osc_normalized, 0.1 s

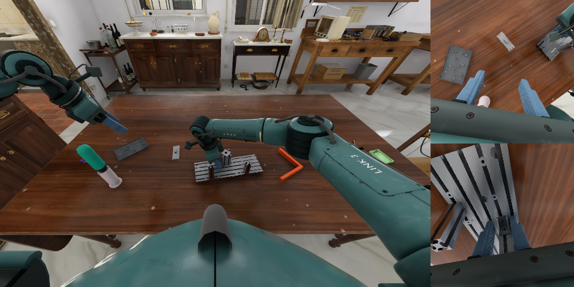R 493 -14 43, 3 -29 -96, 99 17 -2, 27. L 480 314 258, 30 -29 -91, -71 -71 -1, 60. Base. Head 0 45. Camera 111 0 544, 71 0 -71, 0 -100 0

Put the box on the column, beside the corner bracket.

[-0.001, 0.010, 0.037, 0.000, 0.000, 0.000, 0.51, 0.000, 0.000, 0.000, 0.000, 0.000, 0.000, -0.09, 0.000, 0.000, 0.000, 0.000, 0.000]
